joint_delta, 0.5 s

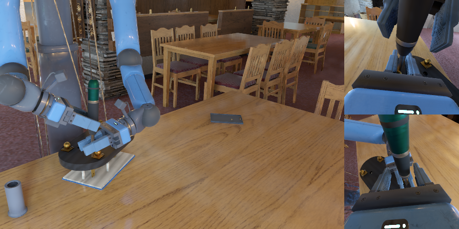R joints 12 9 97 61 -100 99, 514 -109 213, 15 84 -52, 99 -14 5, 62. L joints -17 18 59 81 -68 79, 520 -133 140, 5 -97 -22, -100 -5 -3, 24. Torso joints 724. Base. Camera 1291 -403 573, -74 55 -38, 58 81 3

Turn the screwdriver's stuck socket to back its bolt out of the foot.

R500499501500500501500 L512602341477370404500 B500500500
